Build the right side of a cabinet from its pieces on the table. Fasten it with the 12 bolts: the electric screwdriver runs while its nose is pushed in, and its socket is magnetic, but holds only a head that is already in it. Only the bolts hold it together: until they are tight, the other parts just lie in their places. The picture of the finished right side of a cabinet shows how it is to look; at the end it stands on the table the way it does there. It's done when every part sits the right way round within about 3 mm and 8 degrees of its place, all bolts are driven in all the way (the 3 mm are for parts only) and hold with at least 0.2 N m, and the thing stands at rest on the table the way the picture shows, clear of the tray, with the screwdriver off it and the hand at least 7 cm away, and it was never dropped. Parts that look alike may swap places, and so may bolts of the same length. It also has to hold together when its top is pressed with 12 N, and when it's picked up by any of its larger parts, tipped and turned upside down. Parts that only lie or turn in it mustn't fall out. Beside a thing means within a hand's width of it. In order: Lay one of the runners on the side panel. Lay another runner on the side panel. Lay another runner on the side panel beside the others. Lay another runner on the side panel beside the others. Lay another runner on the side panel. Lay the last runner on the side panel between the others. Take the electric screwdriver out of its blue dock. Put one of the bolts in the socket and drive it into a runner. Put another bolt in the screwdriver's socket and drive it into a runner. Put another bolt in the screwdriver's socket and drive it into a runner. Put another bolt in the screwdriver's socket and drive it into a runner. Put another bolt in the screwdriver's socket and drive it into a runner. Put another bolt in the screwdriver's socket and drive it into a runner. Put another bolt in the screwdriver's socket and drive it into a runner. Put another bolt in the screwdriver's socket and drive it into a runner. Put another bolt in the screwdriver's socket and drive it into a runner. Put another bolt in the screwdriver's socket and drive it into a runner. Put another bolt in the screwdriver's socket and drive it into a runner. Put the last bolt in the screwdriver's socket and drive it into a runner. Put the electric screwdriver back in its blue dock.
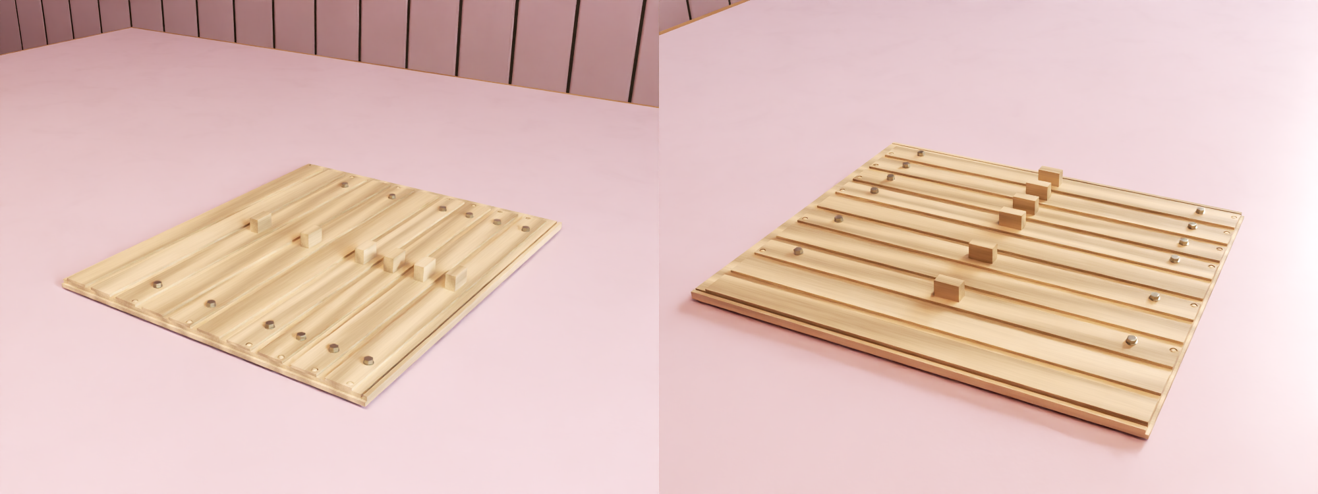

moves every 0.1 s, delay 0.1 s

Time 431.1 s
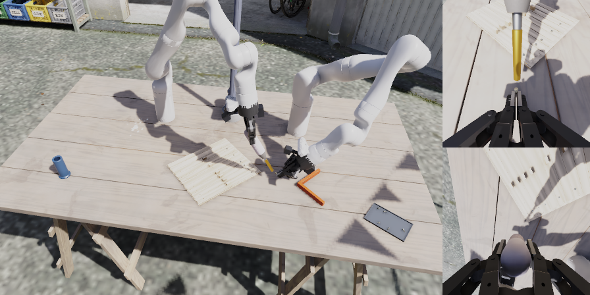C543 R526703478516598488494514599035e473596550 L556747474433574511517500599002e650626492

hold
L499500500
hold
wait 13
L498499500
L496498501
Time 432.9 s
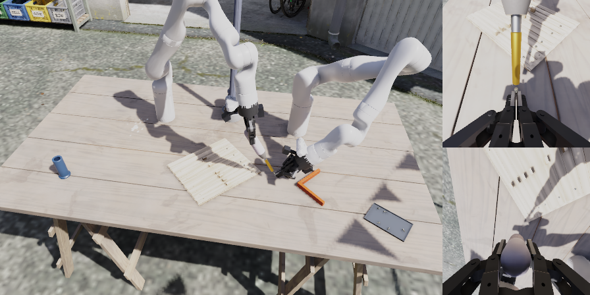C543 R526703478516598488494514599035e473596550 L555747474433573511516500599002e650626492

L495498501
L496498500
L498497500
L500496500
L501497500
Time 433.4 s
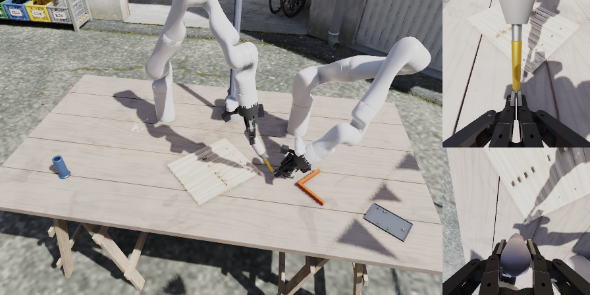C543 R526703478516598488494514599035e473596550 L554746474433574511516500599002e649625492

L501496499
hold
L501497499
L500498500
hold
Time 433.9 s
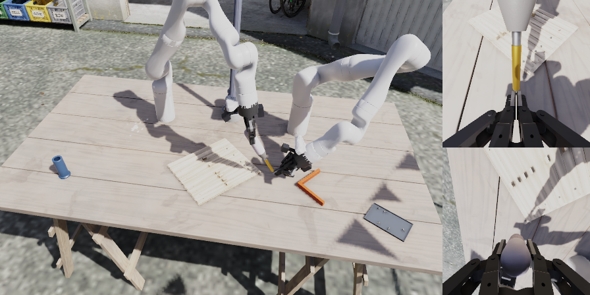C543 R526703478517598487494514599035e473596550 L554744474433574511516500599002e649624493

hold
hold
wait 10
R500500500499497501500 L499499501
R500500500497493501500
R500500500492486502500
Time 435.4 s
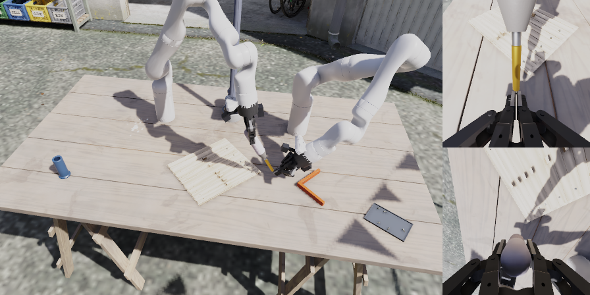C543 R526703478516598487491515598035e472596550 L554744474433574511516500599002e648624493

R501500500488479502500 L499499500
R501499500485474503500
R501500500483471503500
R501499500483470503500
R500499499483470503500
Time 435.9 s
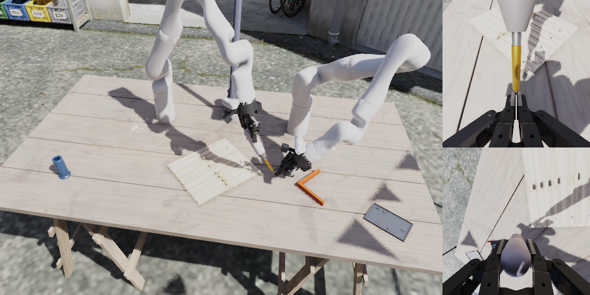C543 R526703478522593470451537579035e464591557 L554744474433574511516500599002e648624493

R500499499483470503500e477492499 L499498501
R500500499482469503500e473493492
R501500499482469503500e471495486
R500500498483470503500e470497482
R500499500488480502500
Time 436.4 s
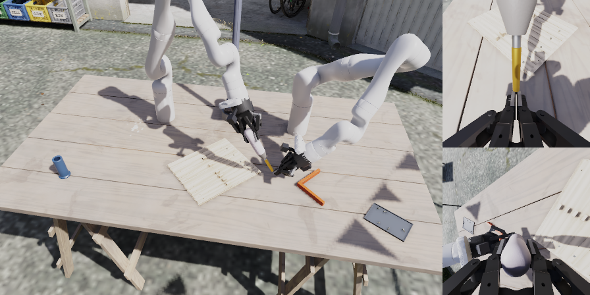C543 R526703478538583458418550525035e450587552 L554744474433574511516500599002e648624493

R500499500497495501500
R500499499502503500500
hold
R500500499500502499500
hold
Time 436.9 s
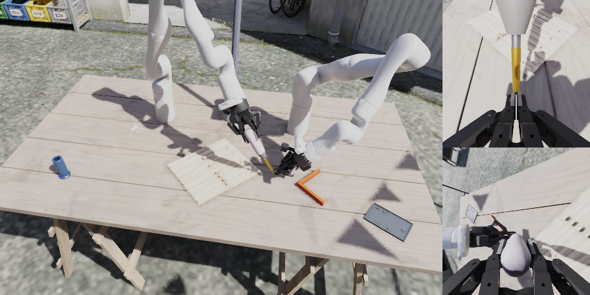C543 R526703478541581458415551515035e449587551 L554744474433574511516500599002e648624493

hold
hold
hold
hold
hold
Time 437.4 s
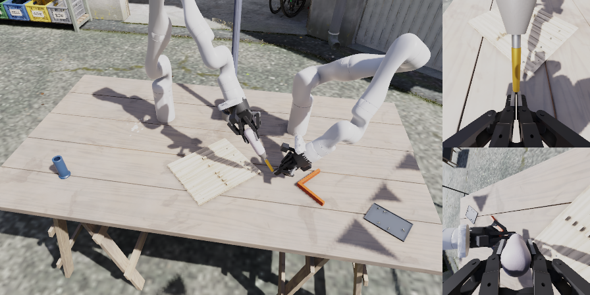C543 R526703478540581458415551516035e449587551 L554744474433574511516500599002e648624493

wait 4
L499498500
R500499500499500500500 L498497500
R500500500496495500500
R501501500493489501500
R500501499494490501500 L499498501
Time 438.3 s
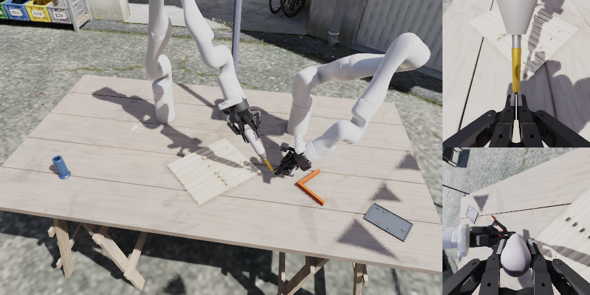C543 R526702478542580457414551510035e447587551 L553744474433574511516500599002e648623493

R501500499 L498499501500500501508
hold
L499499501
L501500499500500500500
hold
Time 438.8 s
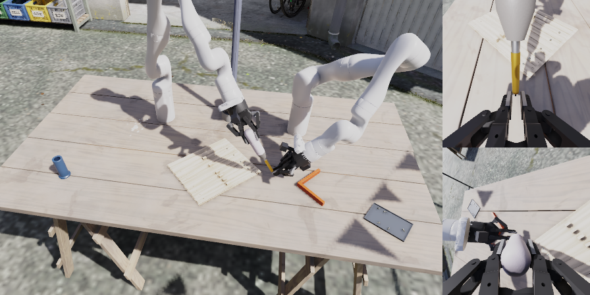C543 R527703477544579457413550502035e447587550 L553743474433573511516500599014e648624493

L502500499
L505501499
L510502498
R500499501 L513503498
L512503498
